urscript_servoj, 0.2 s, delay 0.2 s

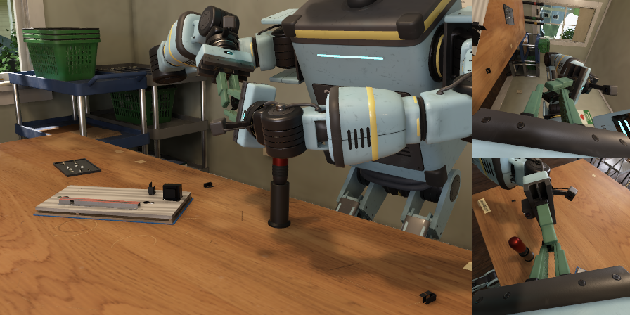R joints 106 48 -62 130 -106 68 11, 474 -79 255, 42 58 -70, 89 -40 20, 12. L joints 109 26 -92 84 2 55 158, 485 -63 253, -37 -93 8, -12 13 98, 30. Torso joints 369. Base. Camera 1189 630 409, -69 -67 -26, -70 72 0
servoj([1.8546, 0.8319, -1.0884, 2.2646, -1.8433, 1.1844, 0.1863]) # right
rq_move(227) # right
servoj([1.9082, 0.4596, -1.6064, 1.4627, 0.0405, 0.9585, 2.7622]) # left
rq_move(186) # left
set_torso([0.369])
set_base([0.000, 0.000, 0.0000])

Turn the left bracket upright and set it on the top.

rq_move(255) # right
rq_move(255) # left
set_base([0.000, 0.000, 0.0001])
